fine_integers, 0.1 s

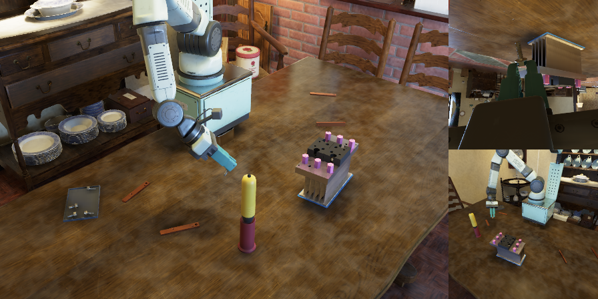R 346 -263 166, 55 46 -70, -75 65 -16, 10. Camera 1024 -1010 877, -57 61 -55, 73 68 0
34579,-26280,16572,-10486,21077,2362,982

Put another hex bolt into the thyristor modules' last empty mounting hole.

37689,-22229,18220,-9751,20214,2821,0
